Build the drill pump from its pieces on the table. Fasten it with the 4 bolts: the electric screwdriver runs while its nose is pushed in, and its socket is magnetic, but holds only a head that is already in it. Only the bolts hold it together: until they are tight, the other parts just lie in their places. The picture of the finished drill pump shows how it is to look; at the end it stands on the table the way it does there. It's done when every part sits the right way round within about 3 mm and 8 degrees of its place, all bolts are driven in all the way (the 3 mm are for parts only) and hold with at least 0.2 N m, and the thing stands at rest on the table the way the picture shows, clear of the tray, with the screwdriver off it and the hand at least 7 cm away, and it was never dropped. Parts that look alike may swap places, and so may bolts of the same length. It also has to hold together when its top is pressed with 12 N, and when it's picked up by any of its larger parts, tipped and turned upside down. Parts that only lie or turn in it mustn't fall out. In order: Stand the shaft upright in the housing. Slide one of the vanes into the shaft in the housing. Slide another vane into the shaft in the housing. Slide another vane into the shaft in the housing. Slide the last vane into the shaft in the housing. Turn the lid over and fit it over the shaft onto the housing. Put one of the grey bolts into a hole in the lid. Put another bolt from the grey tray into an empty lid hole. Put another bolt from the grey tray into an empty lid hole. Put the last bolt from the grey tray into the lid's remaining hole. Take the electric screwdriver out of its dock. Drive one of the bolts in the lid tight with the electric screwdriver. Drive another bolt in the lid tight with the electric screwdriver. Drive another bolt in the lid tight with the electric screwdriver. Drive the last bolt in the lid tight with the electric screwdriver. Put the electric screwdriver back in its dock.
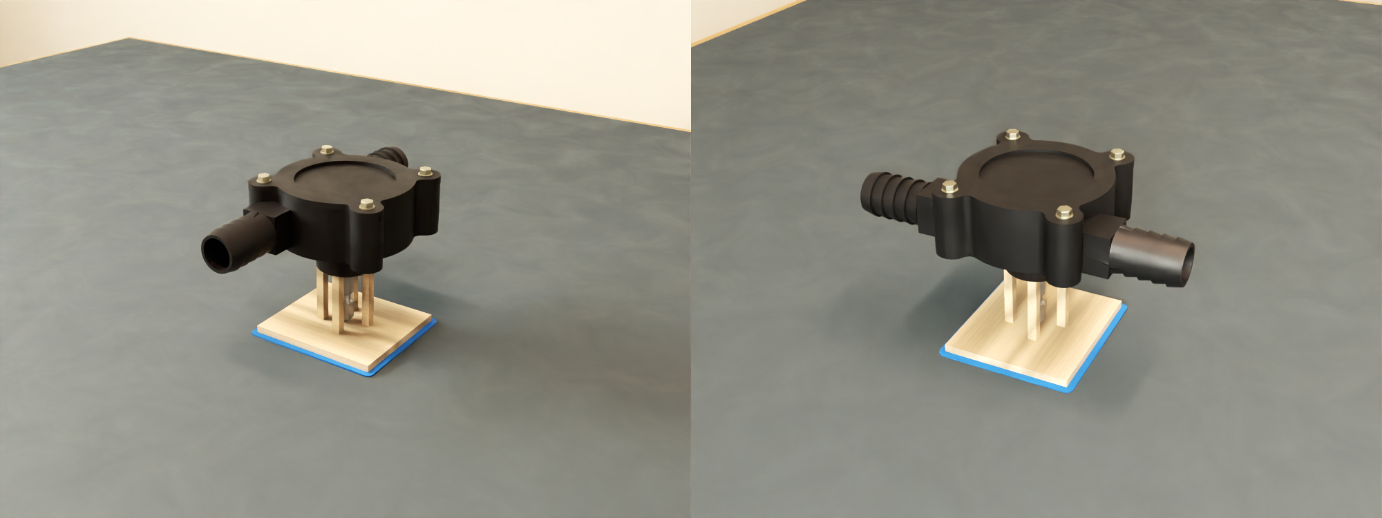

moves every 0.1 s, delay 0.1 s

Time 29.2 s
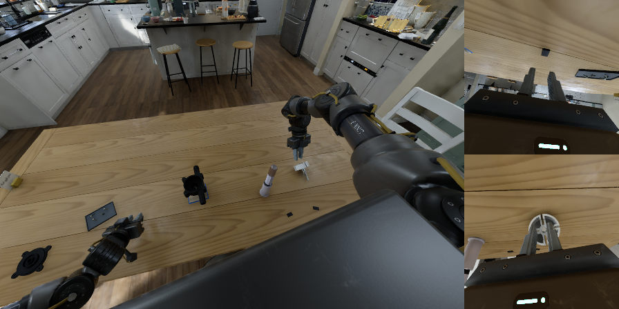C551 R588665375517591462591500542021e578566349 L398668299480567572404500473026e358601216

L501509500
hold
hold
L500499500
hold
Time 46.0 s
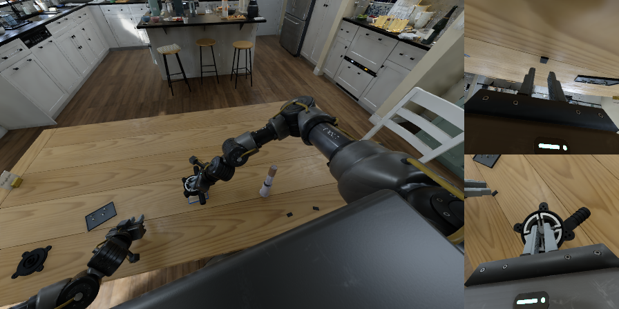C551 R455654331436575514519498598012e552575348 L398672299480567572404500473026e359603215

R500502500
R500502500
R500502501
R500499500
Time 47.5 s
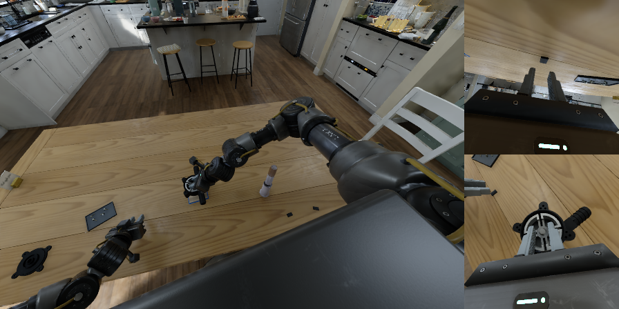C551 R455654331436575514519498598020e552576348 L398672299480566572404500473026e360603215

hold
R501497500
R500490500
R500484500
R500482500
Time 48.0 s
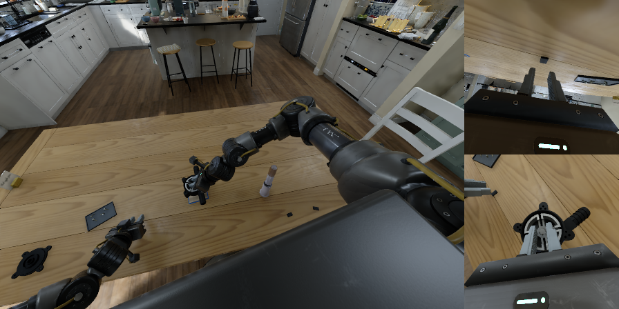C551 R455652331436575514519498598020e552573349 L398672299480567572404500473026e359603215

R500485501
R500491500
hold
hold
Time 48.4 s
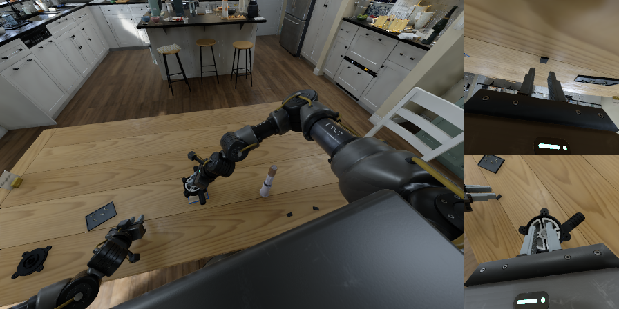C551 R455647331436575514519498598020e552570350 L398672299480566572404500473026e360603215

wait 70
R501500500500500500506
R503496499497500501500
R506490498494501501500
R512481497488501502500
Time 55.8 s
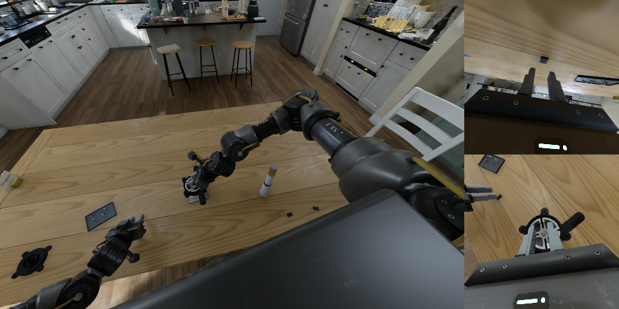C551 R455647331436575513519499598026e553570350 L398672299480567572404500473026e360603215

R518473496482500503500
R526464495475501504500
R530456493470501504500e549474499
R534451492466501502500
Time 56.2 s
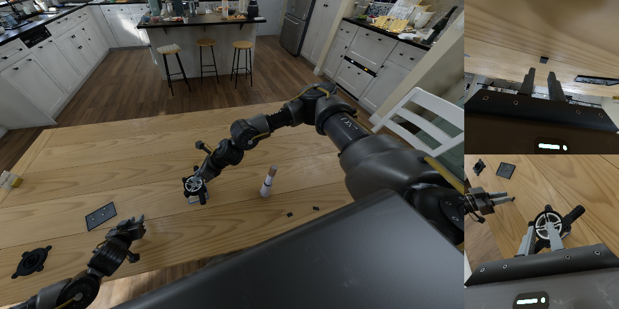C551 R462636329433574497520522595026e565564351 L398672299480566572404500473026e360603215

R535450492465500500500
R535453491465501498500
R534455491466501496500
R535459491468500493500
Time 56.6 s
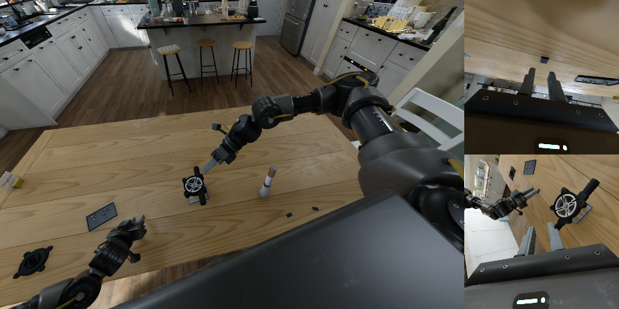C551 R476618326432564465522563574026e584556349 L398673299480566572404500473026e360604215

R535463491469500492500
R535467491470501490500
R535472492472502489500
R534477492474502487500
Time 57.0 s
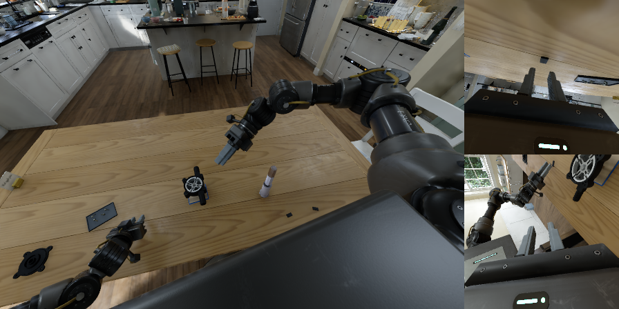C551 R490603323437551441532586541026e595553345 L398673299480566572404500473026e360604215

R535481492476502486500
R535487491478503485500
R535492491479505484500
R536498491481506483500
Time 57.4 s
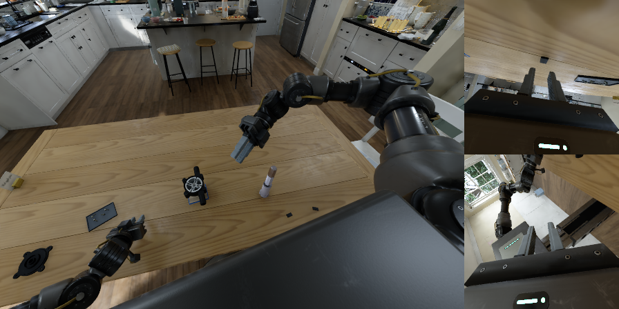C551 R504595320443541429549586511026e604552341 L398673299480567572404500473026e360604215

R536503491483507482500
R535509491486508482500
R535513491487509481500
R535518491488511481500e526499479
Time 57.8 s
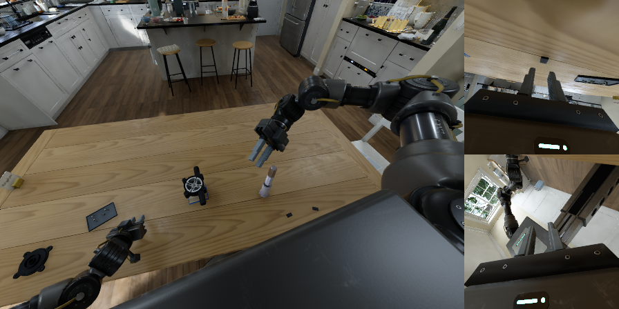C551 R520597316445537425571569482026e617553333 L398673299480566572404500473026e360604215

R535523492490513481500
R534528492492514481500
R534533492493516481500
R534538491493518481500
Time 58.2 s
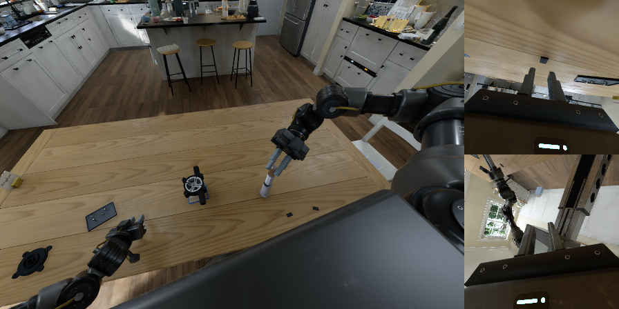C551 R532604314442542430580547463026e625553326 L398672299480567572404500473026e360603215

R534541492494519482500
R534544492495521482500
R534546493496522483500
R535549493496524484500
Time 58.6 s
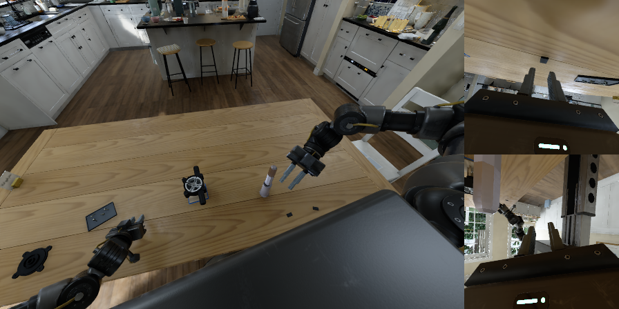C551 R546621310437551442575523438026e636555313 L398672299480567572404500473026e360603215

R535549492496524485500
R531545493497522487500
R526540494498519490500
R518541496499514493500
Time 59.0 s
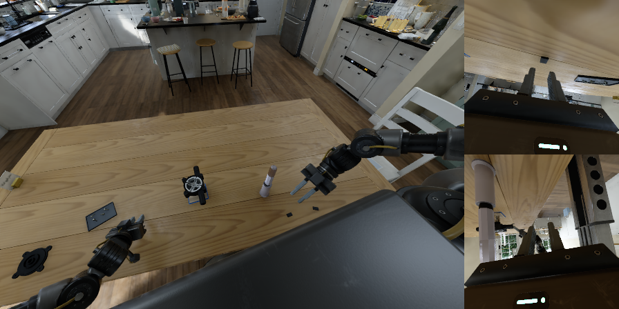C551 R560640307433562460554504416026e644556301 L398672299480566572404500473026e359603215

R513544497499510495500
R506544499500506497500
R503542500
R501536500e487517520
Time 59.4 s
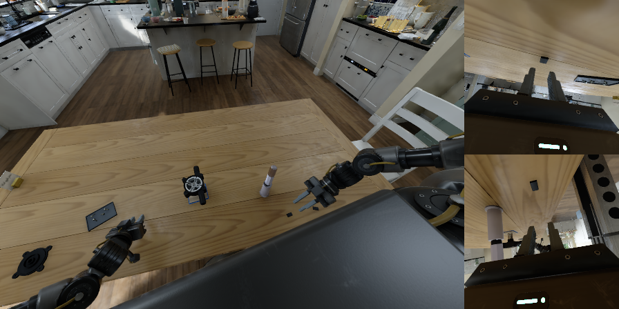C551 R566657306432567470540499409026e643559301 L398672299480567572404500473026e360603215

R500530499
R500523500
R500517499500500500500
R500509500
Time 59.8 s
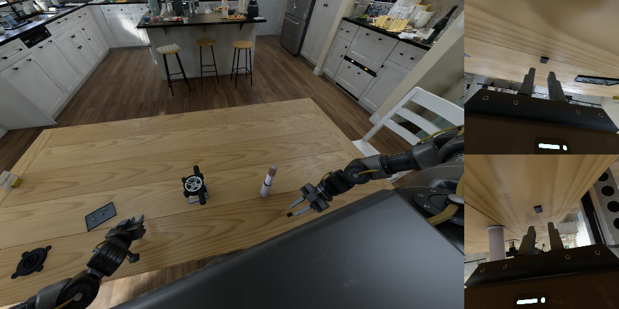C551 R566670306432567470540500408026e638565308 L398671299480567572404500473026e359603215

hold
hold
hold
hold
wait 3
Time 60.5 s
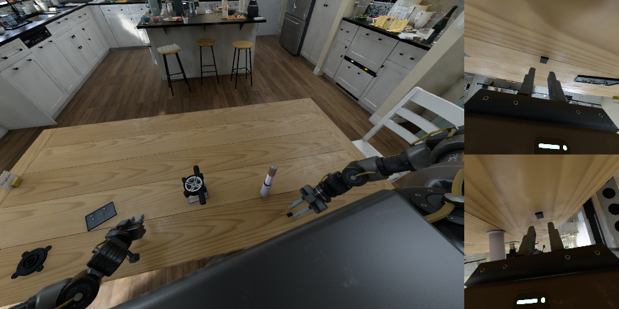C551 R566672306432567470540500408026e637567309 L398671299480566572404500473026e359603215

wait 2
L500501500500499500500
L500503499500498500500
L500504499500497500500
L500505499500497500500
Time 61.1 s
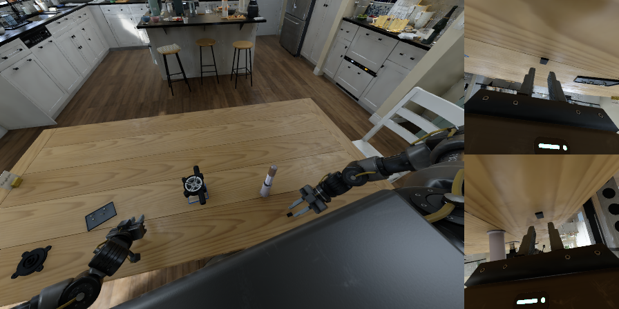C551 R566672306432567470540500408026e637567309 L398672299478566572404500471026e360604215

L501505500500497500500
L501505500500497500500
L500505500
L499505500
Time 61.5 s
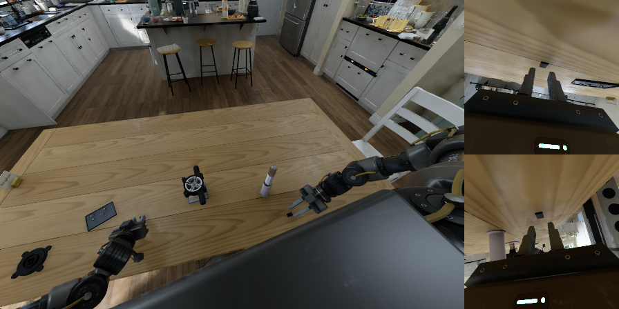C551 R566672306432567470540500408026e637567309 L399674299476567571406500467026e362607216

L500506500
L501506499
L501506499
L500504500
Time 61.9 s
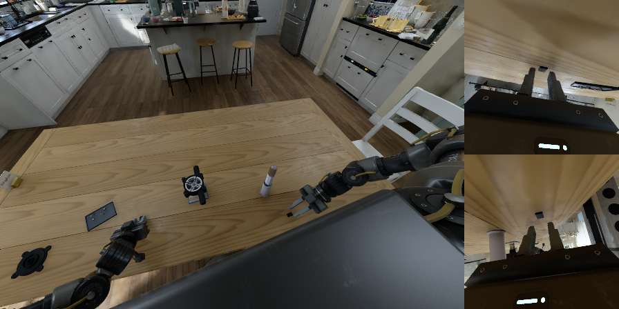C551 R566672306432567470540500408026e637567309 L399677299476566571406500467026e363608216

L500503500
L500502500
L500503500
L500500500
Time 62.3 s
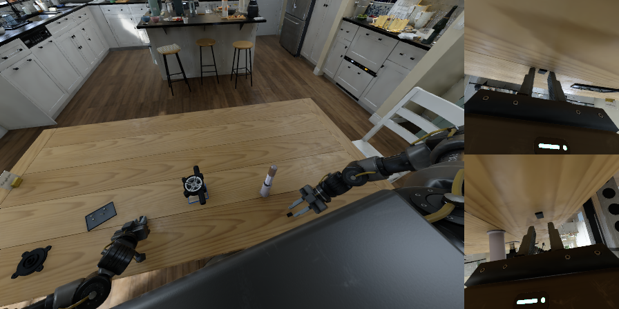C551 R566672306432567470540500408026e637567309 L399678299475566571406500467027e363608216

hold
hold
hold
hold
hold
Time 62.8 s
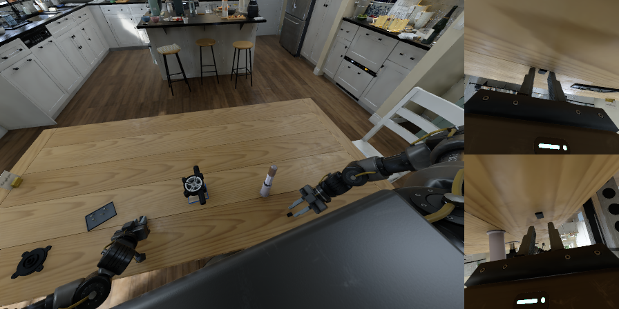C551 R566672306432567470540500408026e637567309 L399678299475567570406500467026e363608216

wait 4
L500500500500500500474
hold
hold
hold
L500500500
hold
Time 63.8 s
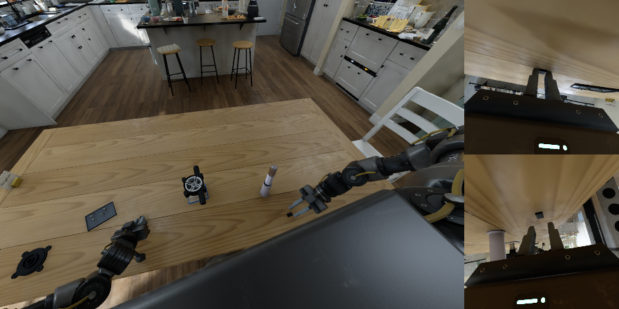C551 R566672306432567470540500408026e637567309 L399678299475567570406500467014e363608216

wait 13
L500496500
L500491500
L501483500500501501500
L502477501499502503500
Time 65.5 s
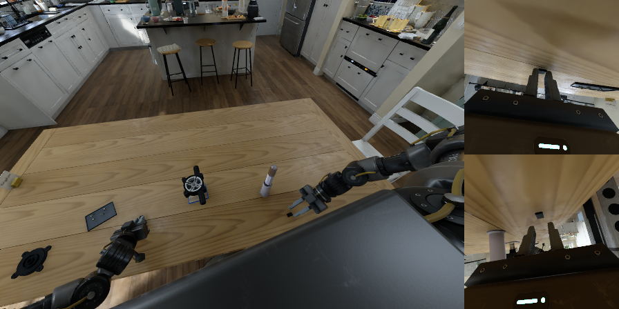C551 R566672306432567470540500408026e637567309 L399676299476567570406500467014e363608216

L506477503497507507500
L510481506496513511500
L516484509494520517500
L522483511492527522500e500497520
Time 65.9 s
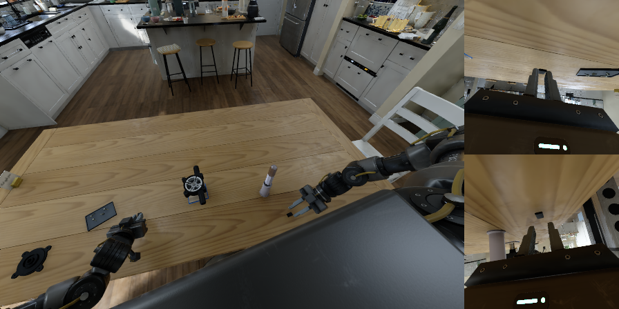C551 R566672306432567470540500408026e637567309 L401667300476567570403490477014e362606217

L527482513490532527500
L529481514490535529500
L530481514491537530500e501492529
L530481514492538530500
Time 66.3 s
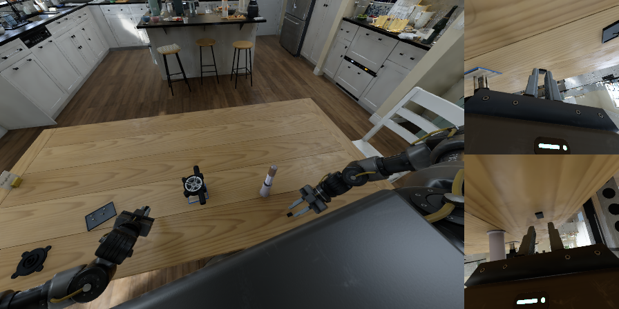C551 R566672306432567470540500408026e637567309 L411660305482569570412457520014e362605226

L525485511494532525500
L518490507496522518500e495483522
L513493505497516512500e494479522
L512494504498514511500e495478522
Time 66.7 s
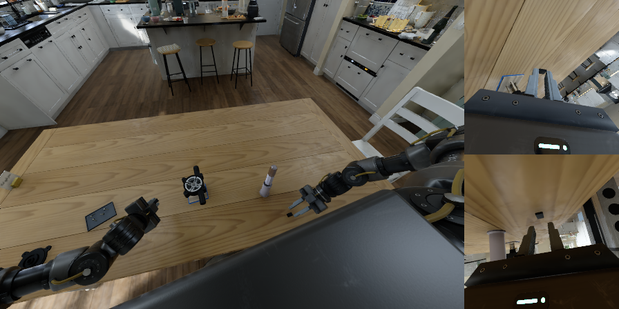C551 R566672306432567470540500408026e637567309 L421654310489570571452434558014e361597239

L512495503498514510500
L513496503497514510500e500488517
L513495504497515512500e505486526
L512495504497517514500e510481540
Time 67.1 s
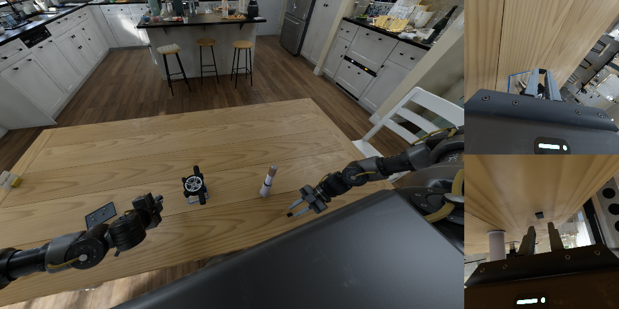C551 R566672306432567470540500408026e637567309 L426652312493570571471431566014e360593245

L512496505497519515500e517478550
L511497506497519515500e521475553
L515495508497524520500
L522492511498532526500
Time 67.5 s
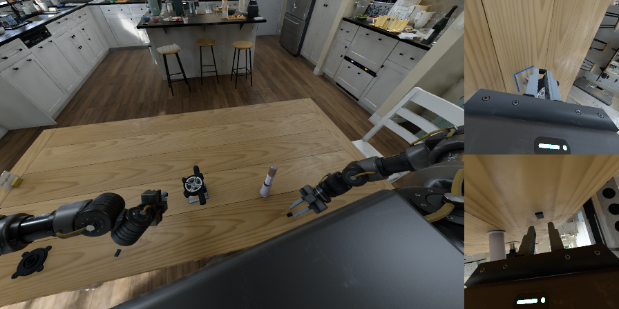C551 R566672306432567470540500408026e637567309 L431649314496572570503430572014e366585262

L527491514498537530500e530475542
L530491515499539531500
L530491515500539529500
L530492513500539529500
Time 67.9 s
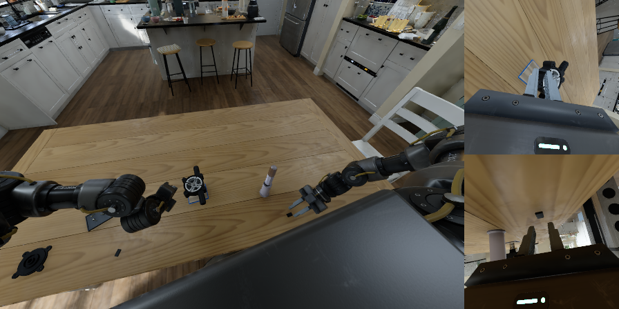C551 R566673306432567470540500408026e637567309 L443645320503573568568449553014e379574282

L529492513502539528500
L529493512503538527500e517486516
L524494511503533523500
L520495510503528519500
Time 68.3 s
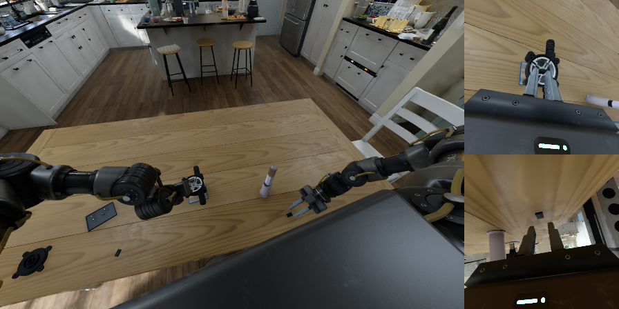C551 R566673306432567470540500408026e637567309 L454642326510574566598481506014e387568289

L514502507502520514500
L509509504502513509500
L504513501501506504500
L501514500
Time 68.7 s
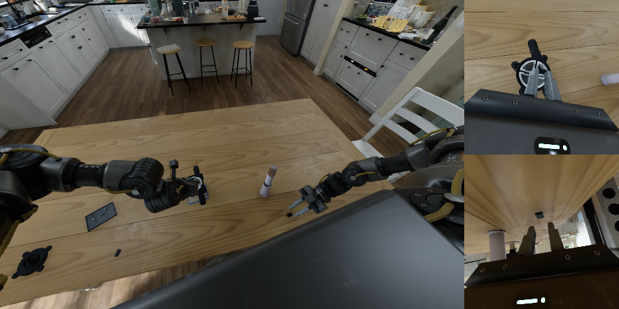C551 R566672306432567470540500408026e637567309 L459644329513575565598500480014e388570289

L500509500
L499504500
hold
hold
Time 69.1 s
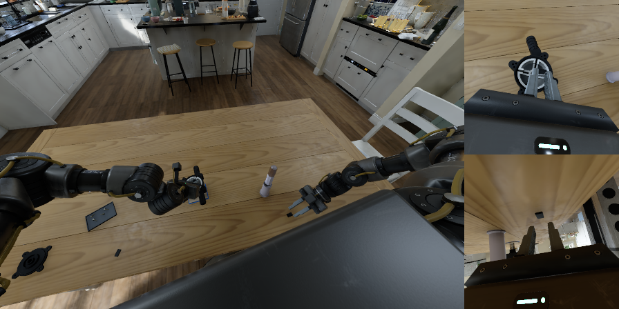C551 R566672306432567470540500408026e637567309 L459647329514575565598500480014e387572288

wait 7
L500501500
L501503500
L501504499
L501504499
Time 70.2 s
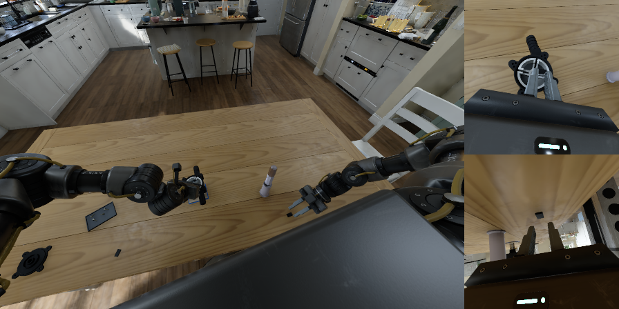C551 R566672306432567470540500408026e637567309 L459648329514575565598500480014e387573288

L500503500
L500504500
L500504500
L500504500
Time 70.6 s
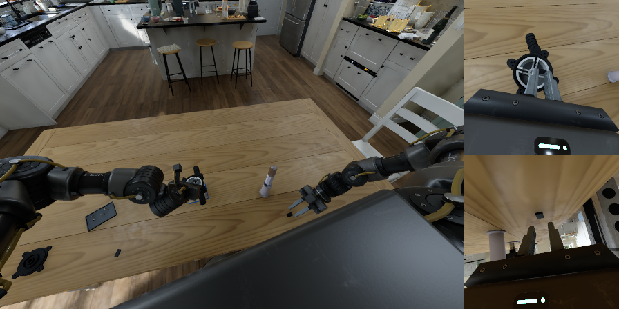C551 R566672306432567470540500408026e637567309 L460649329514575565598500480014e387574287

L500504500500499500500
L500504500
L501503499
L502502499
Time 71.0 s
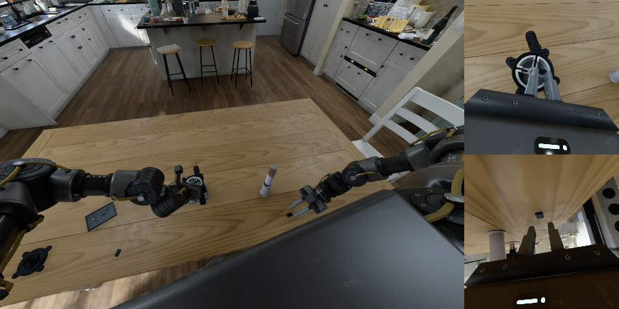C551 R566672306432567470540500408026e637567309 L460651329513575565598500481014e387576287

L503501499
L504500499
L505499499
L505500499
